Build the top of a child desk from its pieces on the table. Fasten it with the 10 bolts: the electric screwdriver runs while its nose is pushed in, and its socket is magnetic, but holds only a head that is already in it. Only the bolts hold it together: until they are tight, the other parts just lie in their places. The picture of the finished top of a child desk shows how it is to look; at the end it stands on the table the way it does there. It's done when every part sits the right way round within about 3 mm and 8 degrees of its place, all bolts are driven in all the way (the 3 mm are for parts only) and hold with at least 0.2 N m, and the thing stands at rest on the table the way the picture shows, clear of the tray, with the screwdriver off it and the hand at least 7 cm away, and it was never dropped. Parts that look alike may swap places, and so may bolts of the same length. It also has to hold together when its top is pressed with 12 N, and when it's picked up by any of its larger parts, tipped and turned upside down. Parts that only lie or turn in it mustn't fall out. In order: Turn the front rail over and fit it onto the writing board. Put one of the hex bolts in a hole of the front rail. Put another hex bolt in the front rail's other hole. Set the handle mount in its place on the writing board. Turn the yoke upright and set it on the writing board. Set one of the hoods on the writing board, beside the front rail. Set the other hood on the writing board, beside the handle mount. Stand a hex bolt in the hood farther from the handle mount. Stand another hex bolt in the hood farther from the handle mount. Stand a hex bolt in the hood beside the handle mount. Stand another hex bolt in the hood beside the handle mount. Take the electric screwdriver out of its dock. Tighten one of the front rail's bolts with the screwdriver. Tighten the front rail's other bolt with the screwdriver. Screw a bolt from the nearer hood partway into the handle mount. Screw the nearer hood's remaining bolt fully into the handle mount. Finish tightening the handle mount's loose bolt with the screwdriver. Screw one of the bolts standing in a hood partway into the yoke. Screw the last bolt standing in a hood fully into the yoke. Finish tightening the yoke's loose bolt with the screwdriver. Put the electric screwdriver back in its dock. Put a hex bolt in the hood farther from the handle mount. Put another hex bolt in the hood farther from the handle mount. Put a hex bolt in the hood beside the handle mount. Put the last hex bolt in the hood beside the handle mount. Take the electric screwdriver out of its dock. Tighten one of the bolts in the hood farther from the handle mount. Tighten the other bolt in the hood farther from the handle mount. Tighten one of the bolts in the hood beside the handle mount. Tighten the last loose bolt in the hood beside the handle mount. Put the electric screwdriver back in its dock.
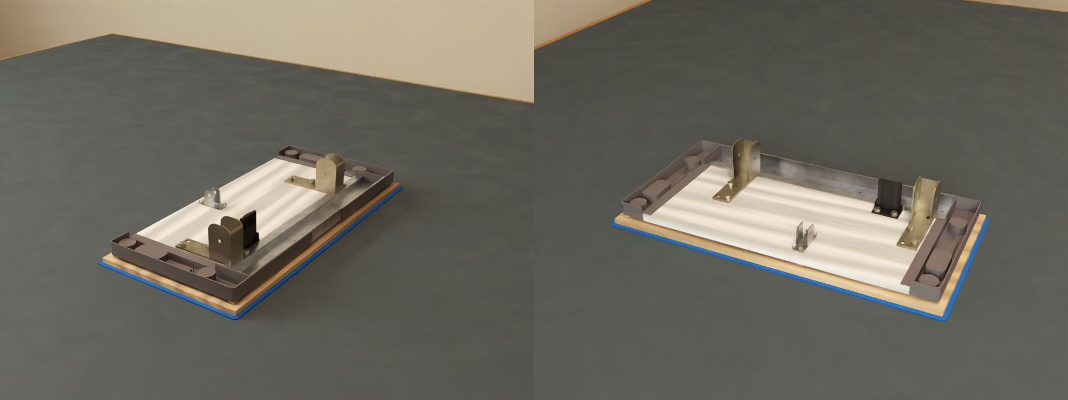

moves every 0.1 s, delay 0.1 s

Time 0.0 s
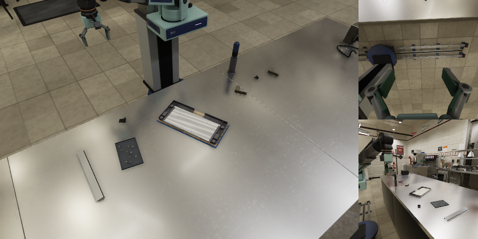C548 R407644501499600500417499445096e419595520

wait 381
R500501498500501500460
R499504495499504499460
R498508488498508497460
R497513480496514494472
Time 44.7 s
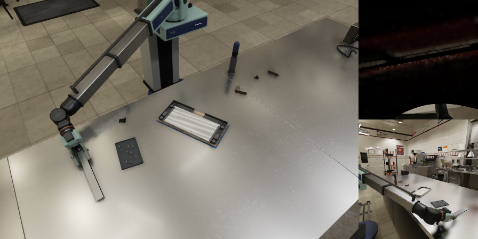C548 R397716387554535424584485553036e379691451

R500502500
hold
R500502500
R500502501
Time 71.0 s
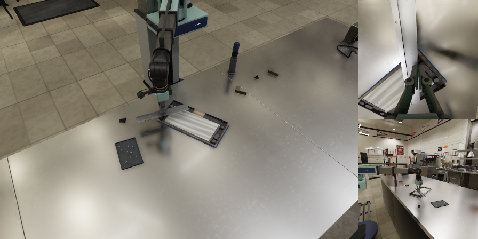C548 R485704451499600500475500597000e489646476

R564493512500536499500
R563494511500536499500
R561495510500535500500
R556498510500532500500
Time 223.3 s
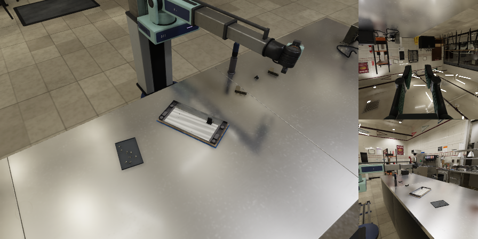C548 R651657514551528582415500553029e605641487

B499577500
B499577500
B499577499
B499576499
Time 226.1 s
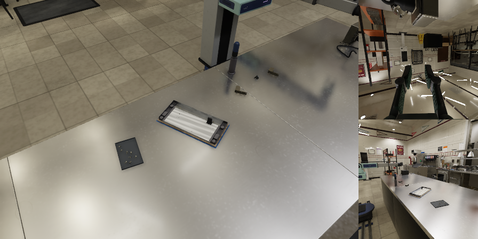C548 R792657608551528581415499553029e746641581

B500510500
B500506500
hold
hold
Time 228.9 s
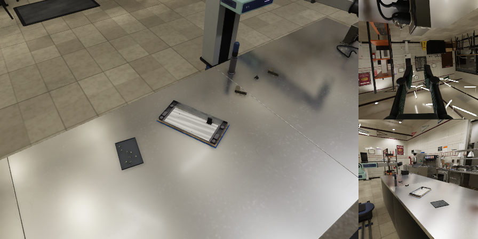C548 R782661605552542574420493560025e736638583

R443520476489511519500
R442520477489511519500
R441520476489511519500
R441521476490511519500
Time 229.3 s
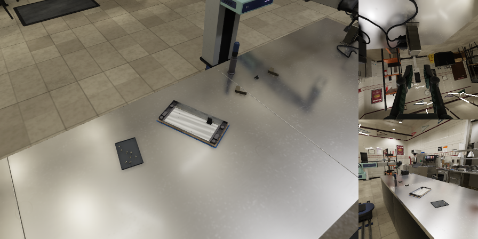C548 R760669596549563560433485572025e720634583

R441521476490511520500
R441521476491511520500
R441520476491511520500
R440519475491512520500
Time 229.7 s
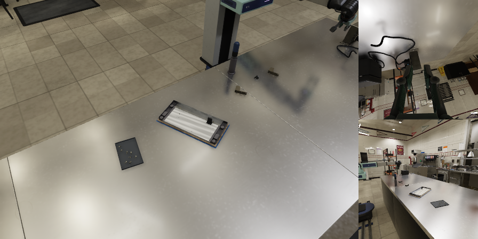C548 R742675588541577548445479581025e706633583

R440519475491512520500
R440519475491511520500
R440520475492511520500
R440520476493511521500
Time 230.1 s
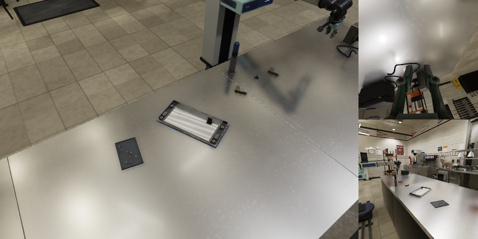C548 R722681580528590535462477590025e695632583

R440520476493511521500
R440519476493511521500
R440519476493511521500
R440519476494511521500
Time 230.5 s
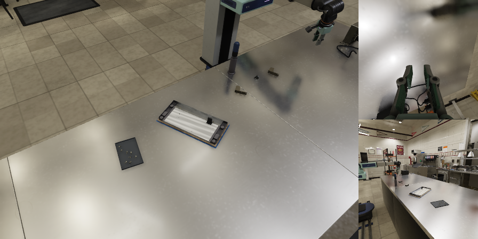C548 R701688572510596525480478595025e686635581

R441519476494510521500
R441519476495510522500
R441519476495510522500
R441519476495509522500
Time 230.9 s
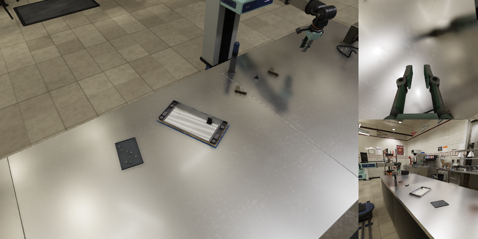C548 R681694564488598519497481598025e679639577

R441519476495509522500
R441519476495509522500
R440519476496509522500
R439519476496508522500
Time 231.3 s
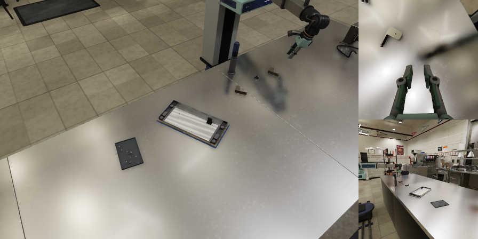C548 R658701555464592516513488598025e672647571

R439519476497507522500
R441518477497507521500
R446517478497506520500
R453515480498505517500
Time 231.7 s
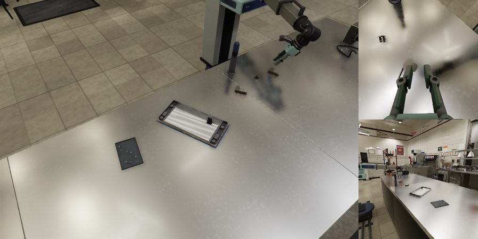C548 R638707547444581517523496597025e665657563

R462513484498504515500
R473509488499503511500
R482507492499502508500
R491503496
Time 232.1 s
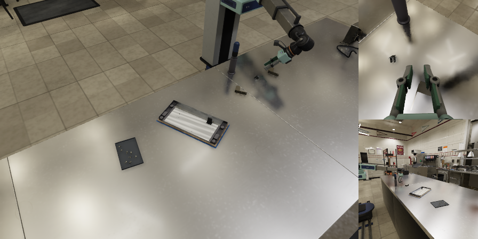C548 R629710543436574518527500596025e661665558

R496502498
hold
hold
R500500500
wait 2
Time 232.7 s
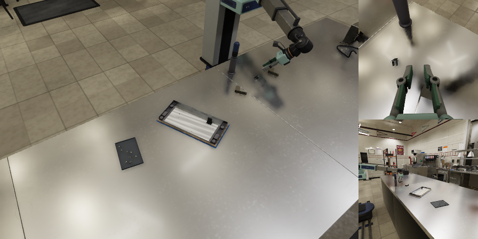C548 R628710543434573518527501596025e661666557

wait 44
R500500500500500500503
R499500497500500500503
R498500493500500500503
R495500484500499500494
R492501475500498500500
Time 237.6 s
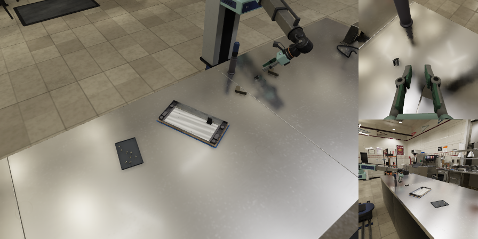C548 R628710541434573518527501596028e660666555

R489502469
R487504468500498500500
R486506473500498500500
R485510482
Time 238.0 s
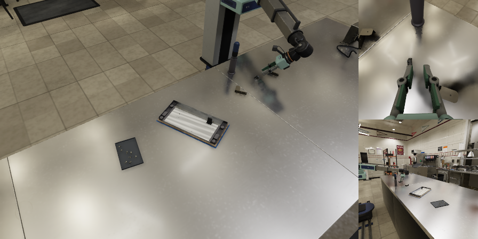C548 R624711530434573516525501597023e657667546

R486512491
R487513497
R489511500
R492508501
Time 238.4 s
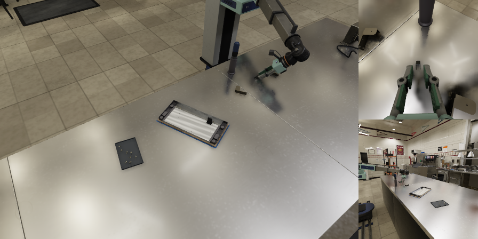C548 R619715528434573516524501597023e653670544

R496505501
hold
hold
R500500500500500500486
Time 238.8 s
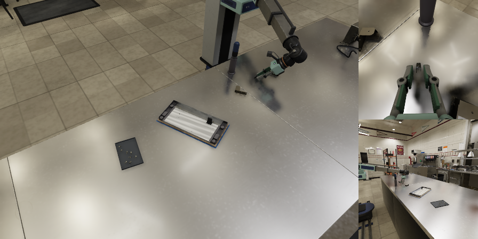C548 R618717528434573516524501597023e652671544

hold
hold
hold
hold
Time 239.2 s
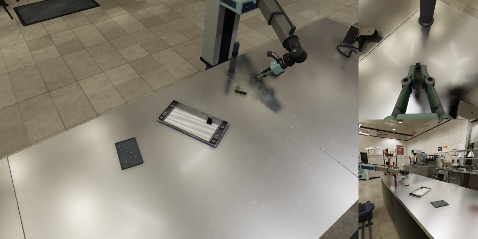C548 R618717528434573516524501597010e652671544

hold
R500500500500500500497
R500500500500500500507
hold
hold
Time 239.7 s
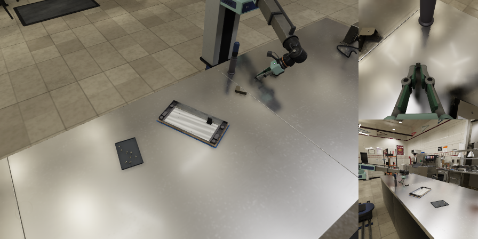C548 R618717528434573516524501597010e652671544

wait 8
R500499500
R500496500
R500494500
R500494500
hold
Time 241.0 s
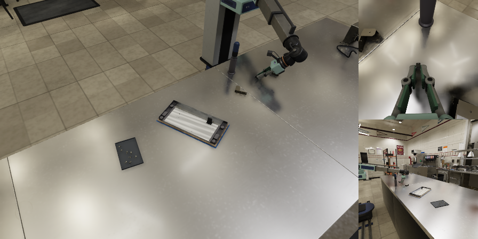C548 R618715528434573516524501597010e652670544

hold
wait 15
R500498500500499500500
R500495500501498500500
R500493500502494500500
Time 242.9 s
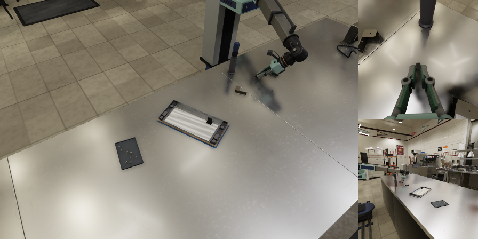C548 R618715528434573516523501597010e652669544

R500493500505489499500
R499493501507482499500
R499493501510476500500
R499494501513470501500
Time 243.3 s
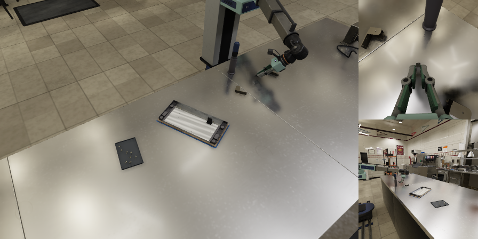C548 R618712528433573510509495599010e653667548

R499497501516466503500
R499499501517463504500
R499499502518462505500
R499499502519462507500
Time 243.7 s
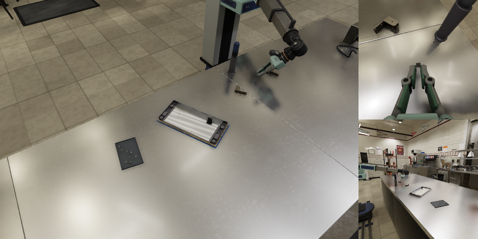C548 R618711529429570494466473590010e654668557

R499499502520463508500
R500499501520463510500
R500499501520464511500
R500499501520464512500
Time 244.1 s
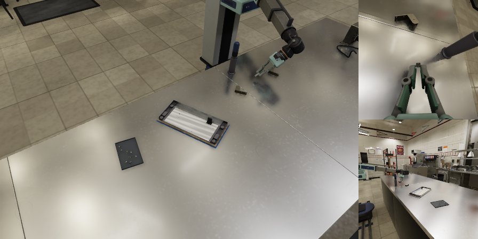C548 R618711530427566481440453565010e654670566

R499499501520465513500
R499499502521466515500
R500499502521466516500
R500499502521467517500
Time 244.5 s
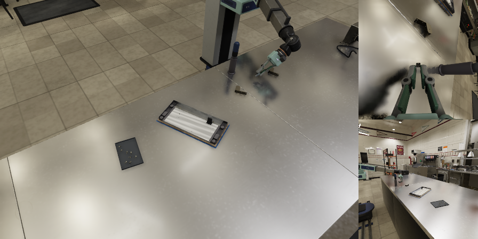C548 R618711530428560465432429518010e654672575

R500499501520467518500
R499500501520468519500
R500500502520468520500
R500500502520469522500
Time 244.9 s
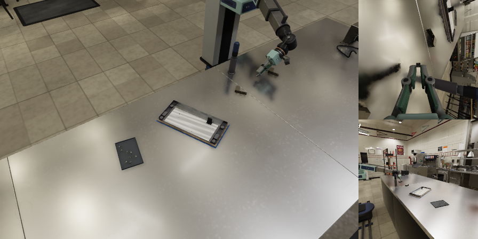C548 R617710531431555453447418481010e652674582

R500499502520469523500
R500499501520470524500
R500499502519471524500
R500500502519472525500
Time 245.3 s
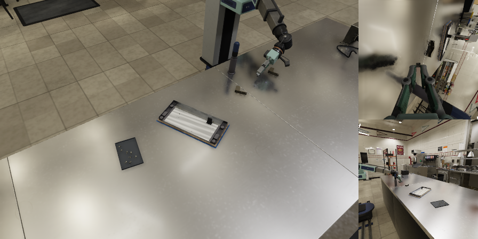C548 R617710531436550442483416448010e649676589

R500500502518472526500
R500499502518472527500
R499499502518473527500
R499499502517473528500
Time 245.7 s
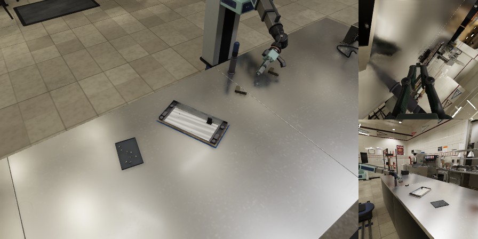C548 R617710532442545432527431433010e646678595

R499500501517474529500
R500499501516474530500
R500499502515475529500
R500501502514477528500
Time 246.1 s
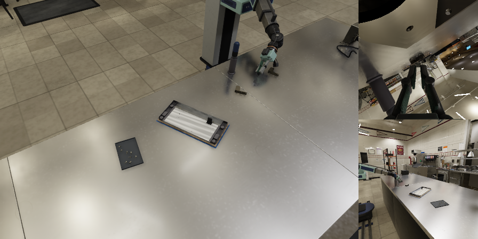C548 R617710532450540423566461436010e642680600

R500504502512480526500
R500508501510483522500
R500510501507487517500
R500512501505491511500
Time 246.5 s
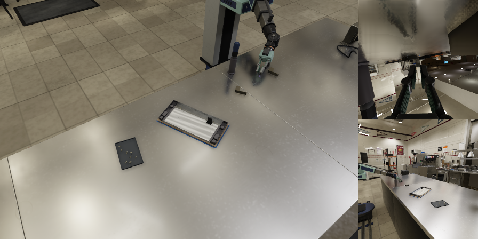C548 R617711533457538418586491450010e639683603

R501511500503495506500
R501510500
R500507500
hold
